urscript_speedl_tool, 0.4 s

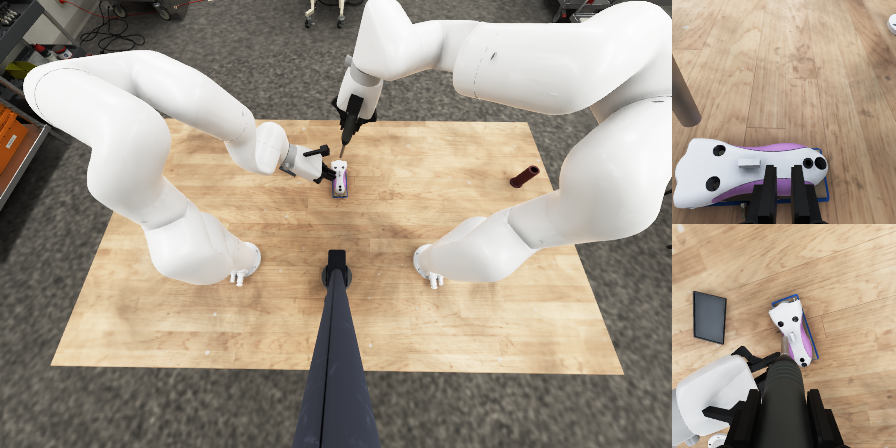R 43 506 515, -17 99 2, 93 17 -32, 32. L -27 696 466, 79 61 -3, 0 -4 -100, 10. Camera 782, 0 93 36, 100 0 0

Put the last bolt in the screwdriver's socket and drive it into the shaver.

speedl(in_tool([0.020, 0.189, -0.112, 0.59, -0.13, 0.00]), a=5) # right
rq_move(198) # right
speedl(in_tool([-0.001, -0.031, -0.010, 0.05, -0.90, -0.14]), a=5) # left
rq_move(226) # left
